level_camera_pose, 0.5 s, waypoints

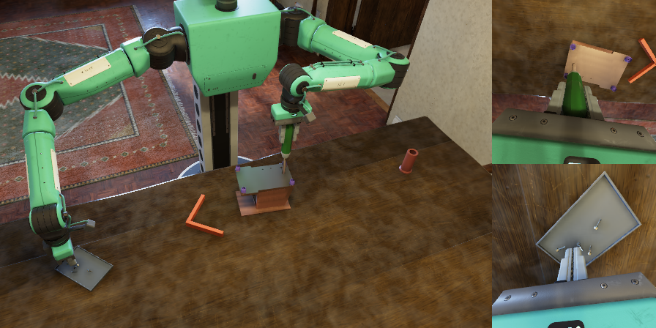R -504 1069 642, 1 100 1, 47 0 -89, 2. L 148 812 928, 0 100 0, -96 0 -27, 29. Camera 1096, 2 71 71, 100 -2 0
R374767411501600501547500411002 L537703482500600500404500473029

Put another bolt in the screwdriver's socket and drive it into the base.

R393753422517598504585487449000 L528690479487599496405486473001
